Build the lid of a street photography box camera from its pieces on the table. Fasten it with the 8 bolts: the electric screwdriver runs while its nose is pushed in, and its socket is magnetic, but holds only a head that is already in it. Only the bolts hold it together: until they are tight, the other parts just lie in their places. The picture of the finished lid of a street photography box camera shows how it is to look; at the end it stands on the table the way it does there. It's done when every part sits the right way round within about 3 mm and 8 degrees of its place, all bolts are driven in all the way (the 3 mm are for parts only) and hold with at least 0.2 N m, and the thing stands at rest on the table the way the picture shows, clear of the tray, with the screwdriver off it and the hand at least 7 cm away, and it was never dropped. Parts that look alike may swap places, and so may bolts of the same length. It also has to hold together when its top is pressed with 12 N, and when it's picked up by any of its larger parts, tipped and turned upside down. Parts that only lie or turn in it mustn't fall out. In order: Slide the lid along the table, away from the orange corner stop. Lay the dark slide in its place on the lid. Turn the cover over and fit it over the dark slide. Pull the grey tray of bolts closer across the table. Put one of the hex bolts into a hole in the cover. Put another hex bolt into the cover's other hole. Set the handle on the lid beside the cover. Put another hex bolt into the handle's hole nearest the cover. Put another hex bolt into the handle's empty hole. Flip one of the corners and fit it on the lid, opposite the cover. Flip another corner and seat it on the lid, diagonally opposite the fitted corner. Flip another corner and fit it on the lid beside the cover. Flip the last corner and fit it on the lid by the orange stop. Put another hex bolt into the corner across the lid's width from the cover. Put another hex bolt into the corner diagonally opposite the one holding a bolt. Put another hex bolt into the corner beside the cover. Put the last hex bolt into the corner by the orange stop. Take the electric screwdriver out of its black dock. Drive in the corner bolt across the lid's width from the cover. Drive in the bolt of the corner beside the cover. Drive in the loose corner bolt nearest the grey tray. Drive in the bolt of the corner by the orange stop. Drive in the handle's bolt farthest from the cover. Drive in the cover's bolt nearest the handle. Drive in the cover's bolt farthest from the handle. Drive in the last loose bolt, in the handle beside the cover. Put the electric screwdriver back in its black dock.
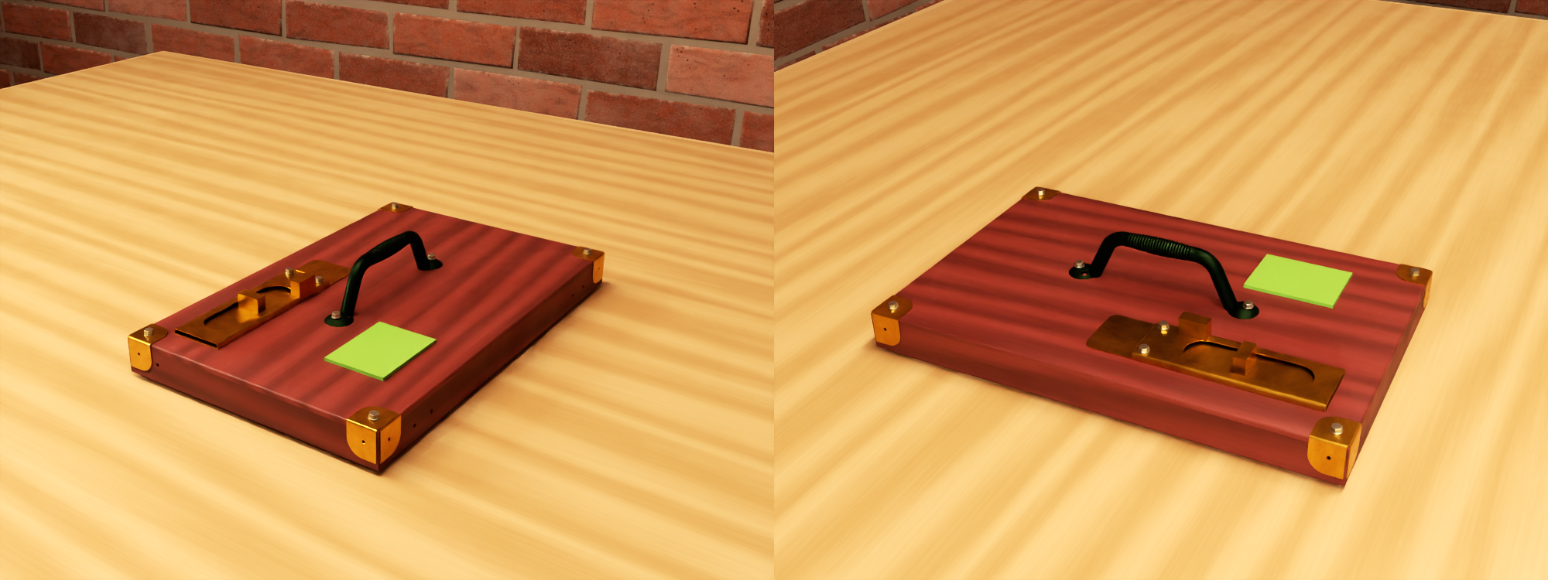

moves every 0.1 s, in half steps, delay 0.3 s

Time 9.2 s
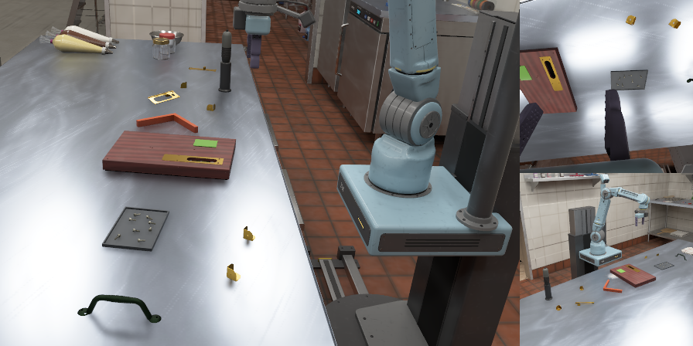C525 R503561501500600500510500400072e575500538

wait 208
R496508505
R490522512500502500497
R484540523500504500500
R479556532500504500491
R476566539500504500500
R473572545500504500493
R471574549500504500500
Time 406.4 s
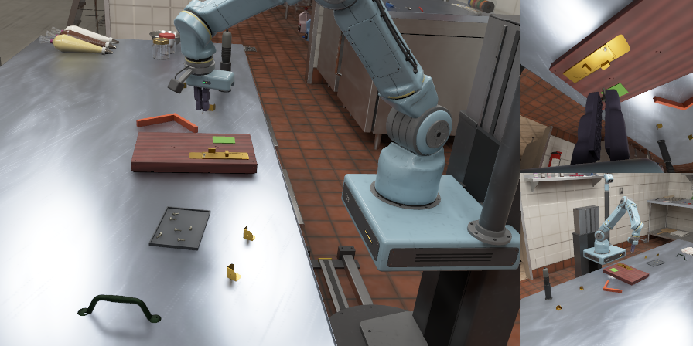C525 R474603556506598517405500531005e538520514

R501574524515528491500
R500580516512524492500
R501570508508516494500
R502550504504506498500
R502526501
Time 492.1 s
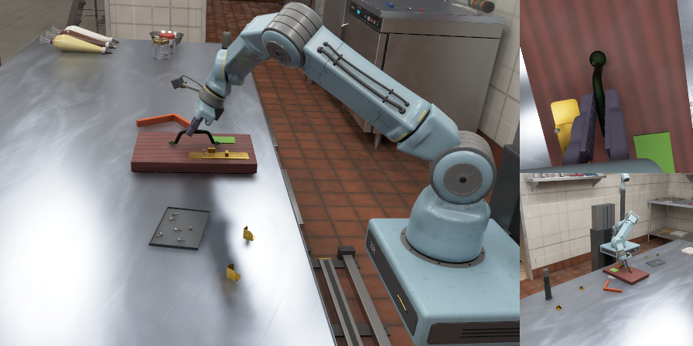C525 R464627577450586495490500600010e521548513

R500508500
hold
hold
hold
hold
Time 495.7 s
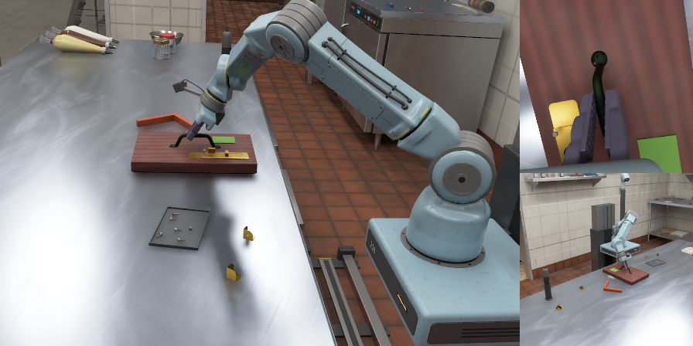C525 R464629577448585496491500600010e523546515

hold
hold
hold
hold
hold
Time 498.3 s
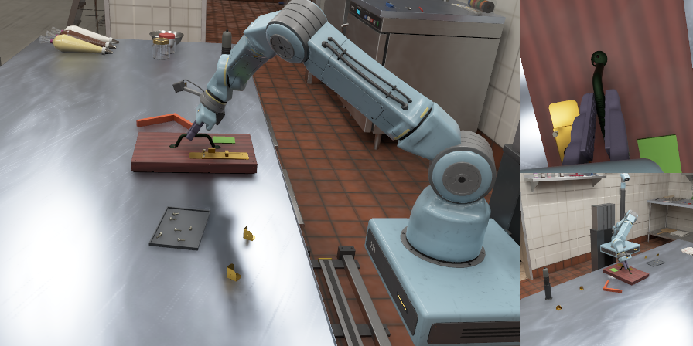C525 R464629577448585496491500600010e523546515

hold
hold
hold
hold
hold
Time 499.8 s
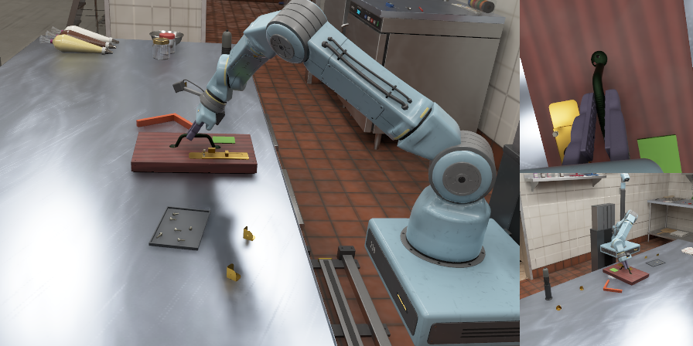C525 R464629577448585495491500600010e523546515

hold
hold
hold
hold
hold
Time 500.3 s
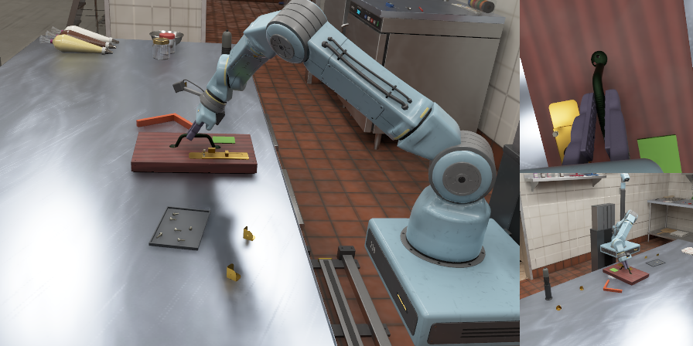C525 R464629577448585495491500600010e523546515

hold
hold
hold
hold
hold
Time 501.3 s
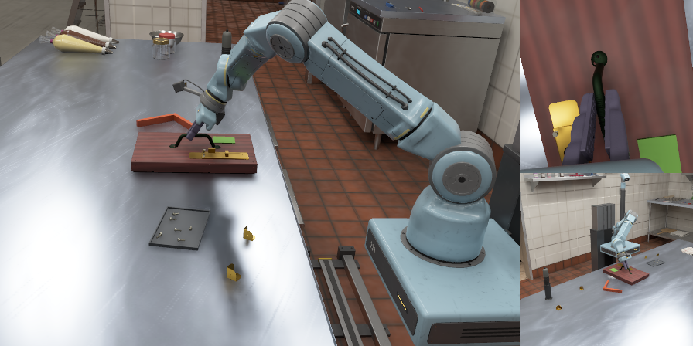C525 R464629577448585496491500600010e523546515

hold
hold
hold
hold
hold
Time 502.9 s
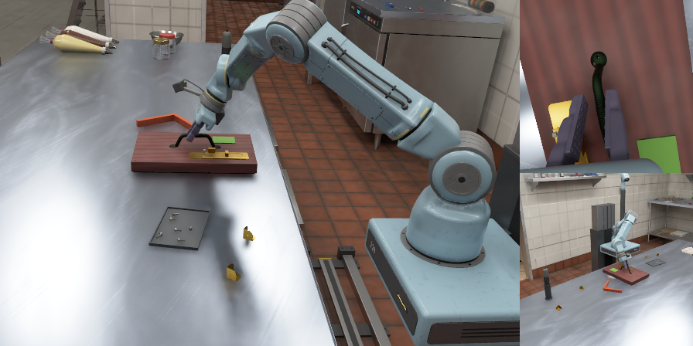C525 R464629577448585495491500600020e523546516

hold
hold
hold
hold
hold
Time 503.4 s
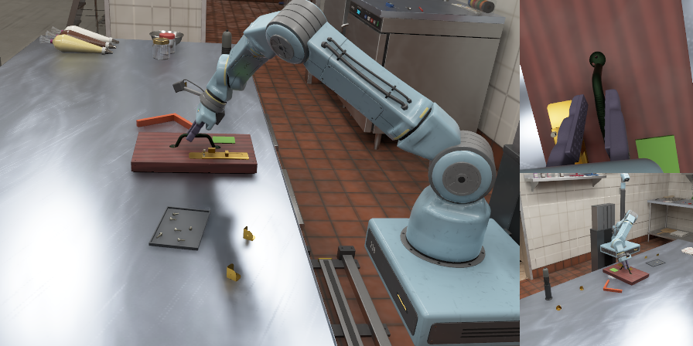C525 R464629577448585496491500600020e523546516

hold
hold
hold
hold
hold
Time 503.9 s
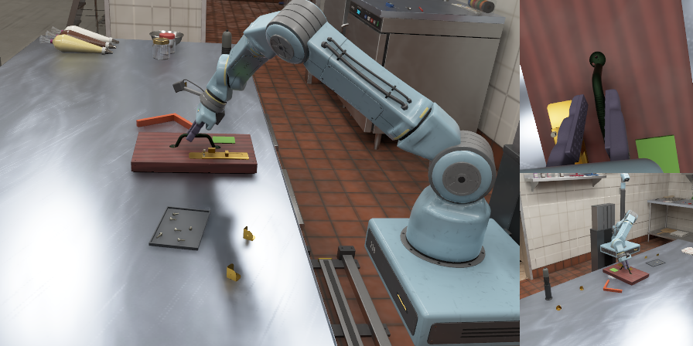C525 R464629577448585496491500600020e523546516

hold
hold
hold
hold
hold
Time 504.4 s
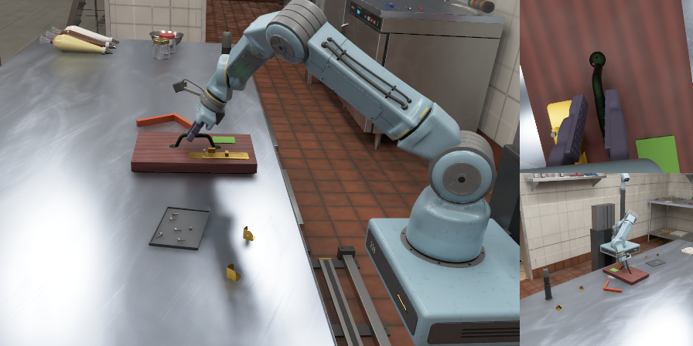C525 R464629577448585496491500600020e523546516

hold
hold
hold
hold
hold
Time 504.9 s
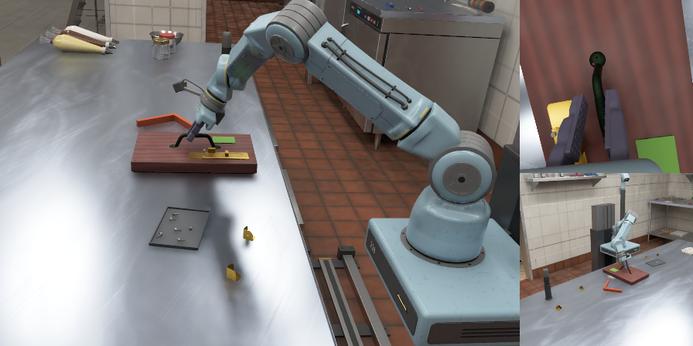C525 R464629577448585496491500600020e523546516

hold
hold
hold
hold
hold
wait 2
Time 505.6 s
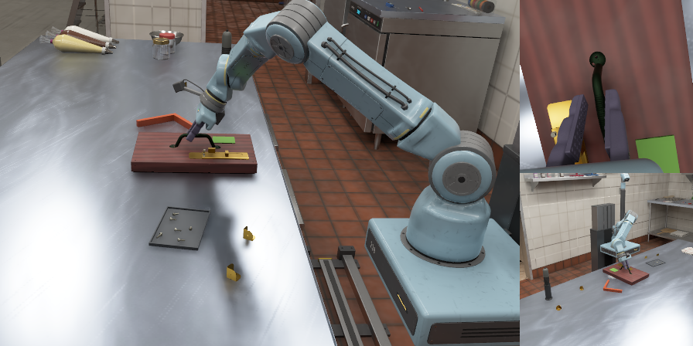C525 R464629577448585496491500600020e523546516

hold
hold
hold
hold
hold
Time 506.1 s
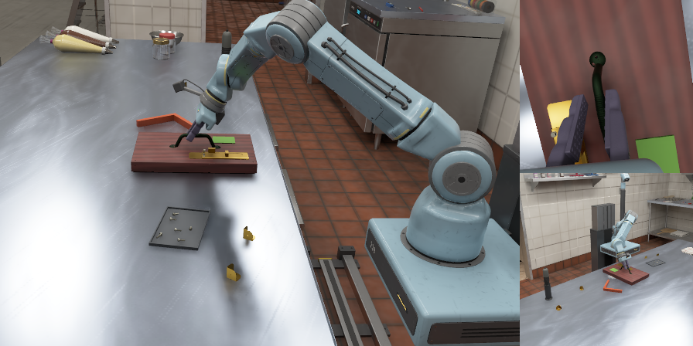C525 R464629577448585496491500600020e523546516

hold
hold
hold
hold
hold
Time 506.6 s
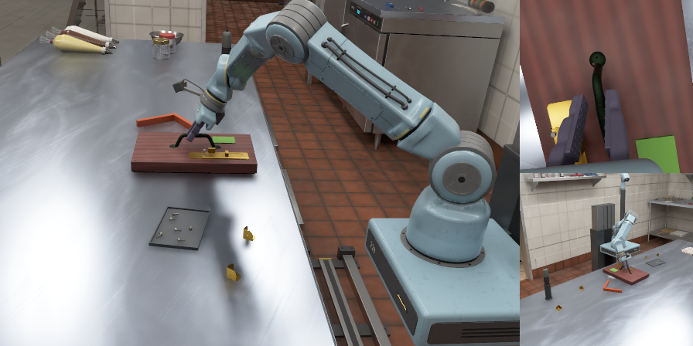C525 R464629577448585496491500600020e523546516

hold
hold
hold
hold
hold
hold
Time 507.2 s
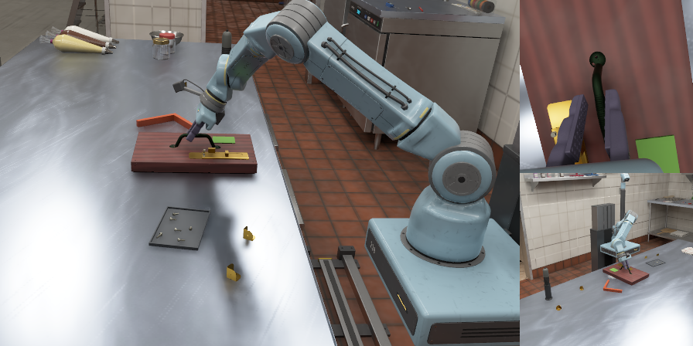C525 R464629577448585496491500600020e523546516

hold
hold
hold
hold
hold
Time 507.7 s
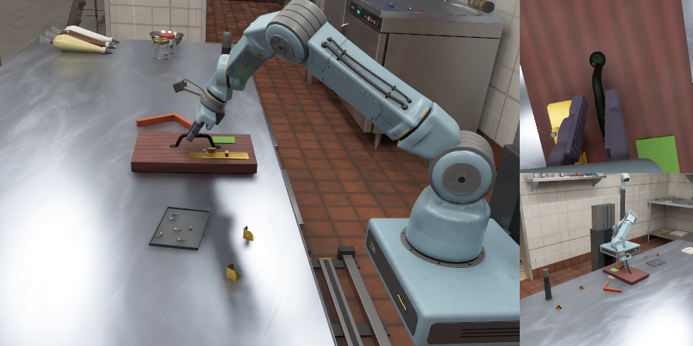C525 R464629577448585496491500600020e523546516

hold
hold
hold
hold
hold
hold
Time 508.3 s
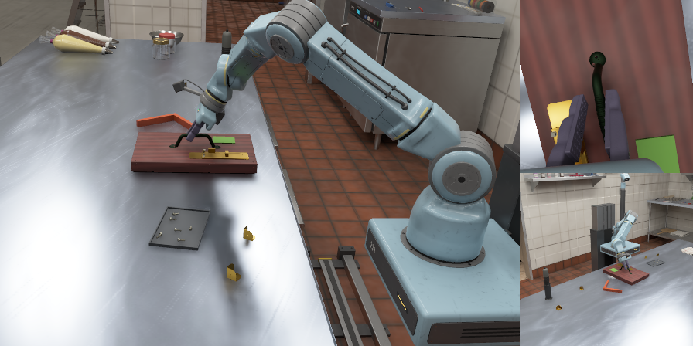C525 R464629577448585496491500600020e523546516

hold
hold
hold
hold
hold
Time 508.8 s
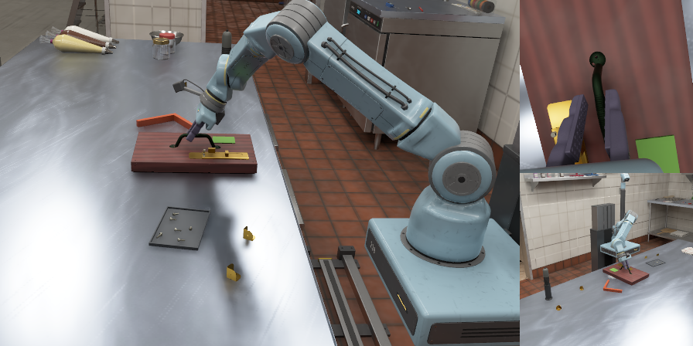C525 R464629577448585496491500600020e523546516

hold
hold
hold
hold
hold
hold
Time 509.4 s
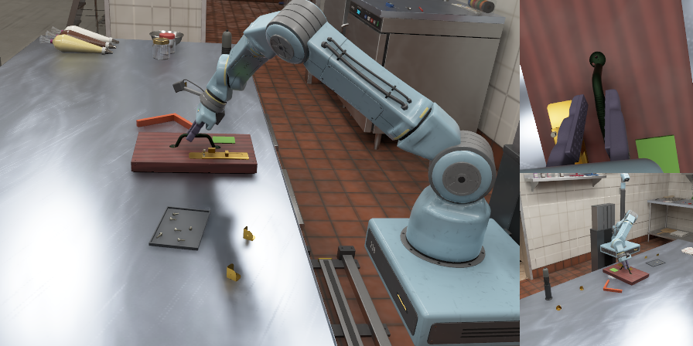C525 R464629577448585496491500600020e523546516

hold
hold
hold
hold
hold
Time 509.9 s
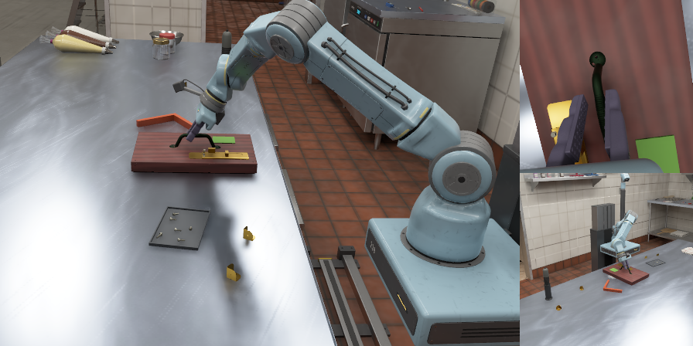C525 R464629577448585496491500600020e523546516

hold
hold
hold
hold
hold
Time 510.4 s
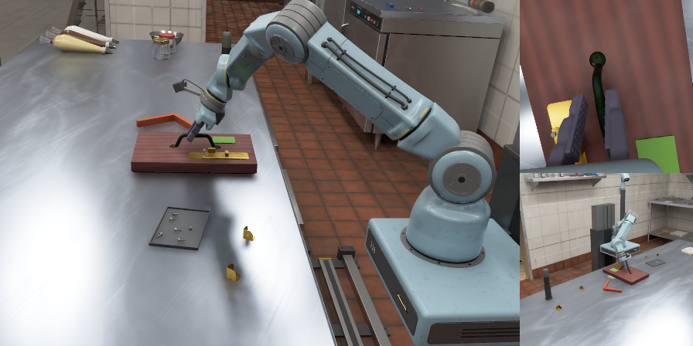C525 R464629577448585496491500600020e523546516

hold
hold
hold
hold
hold
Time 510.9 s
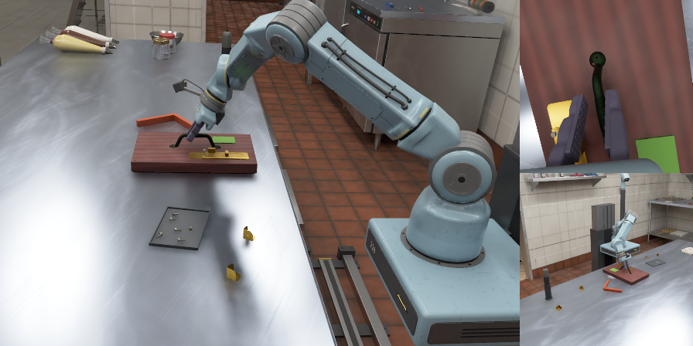C525 R464629577448585496491500600020e523546516

hold
hold
hold
hold
hold
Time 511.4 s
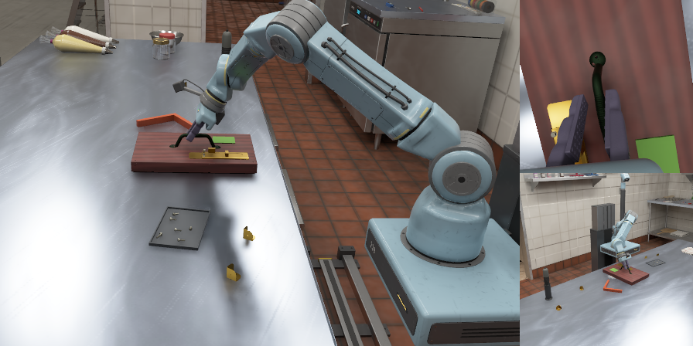C525 R464629577448585496491500600020e523546516

hold
hold
hold
hold
hold
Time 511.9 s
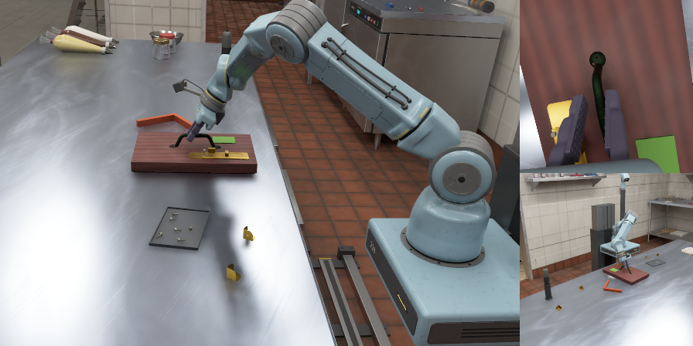C525 R464629577448585496491500600020e523546516

hold
hold
hold
hold
hold
hold
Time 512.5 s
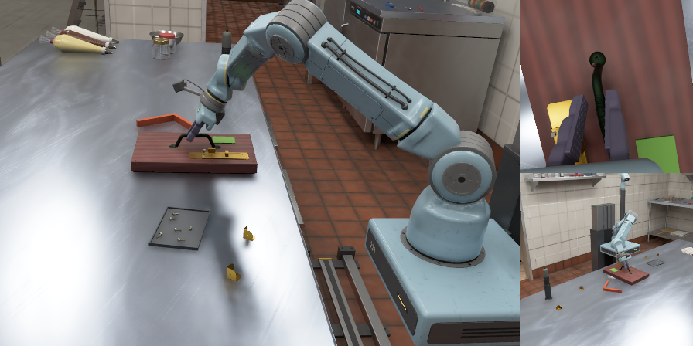C525 R464629577448585496491500600020e523546516

hold
hold
hold
hold
hold
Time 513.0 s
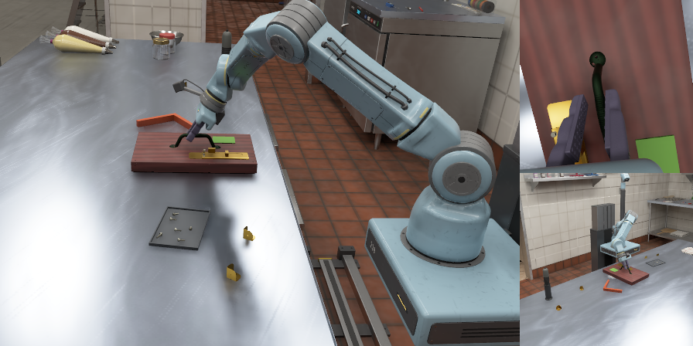C525 R464629577448585496491500600020e523546516

hold
hold
hold
hold
hold
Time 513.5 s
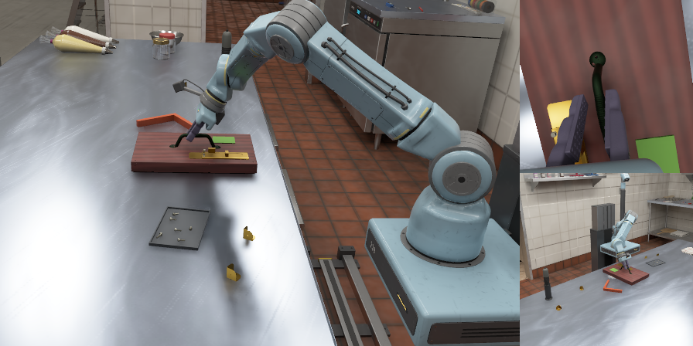C525 R464629577448585496491500600020e523546516

hold
hold
hold
hold
hold
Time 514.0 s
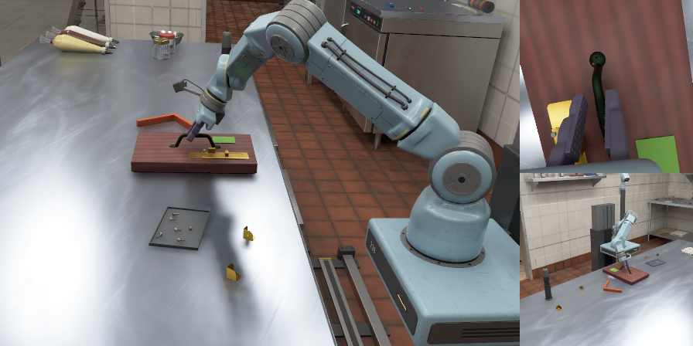C525 R464629577448585496491500600020e523546516

hold
hold
hold
hold
hold
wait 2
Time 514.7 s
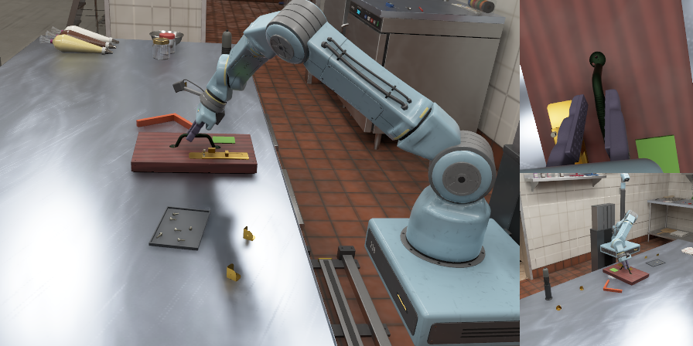C525 R464629577448585496491500600020e523546516

hold
hold
hold
hold
hold
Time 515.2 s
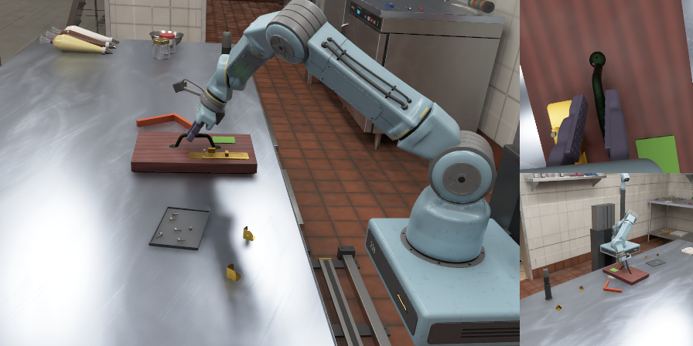C525 R464629577448585496491500600020e523546516

hold
hold
R500496500
R498484499
R498470499
R500462500500498500500
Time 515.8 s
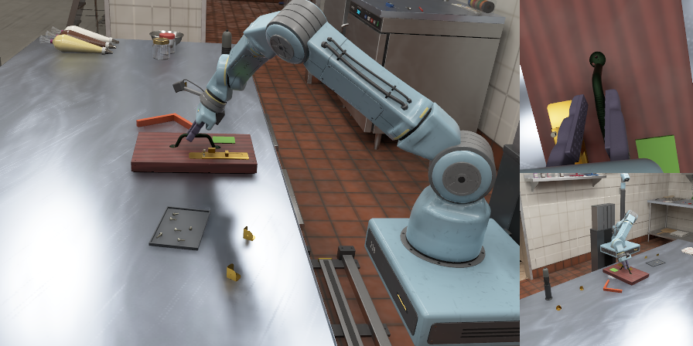C525 R464629577448585496491500600020e523546516

R503460500499494502500
R516468493499480502500
R530480486497470503500
R540486479499464504500
R548490472499462504500
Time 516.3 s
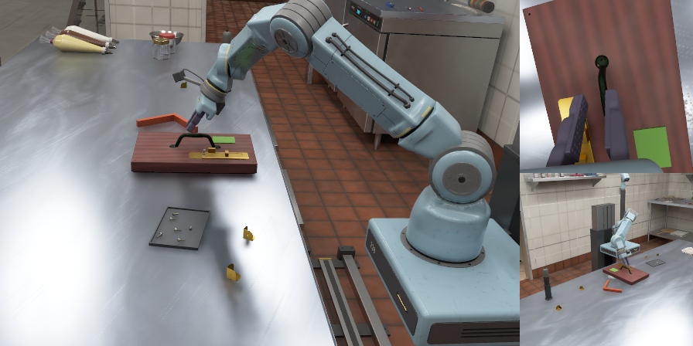C525 R464622577448585494489500599020e525543515

R556490469497462503500
R561494470496462505503
R561496467496462505500
R560498464497462503496
R560500461497460503500
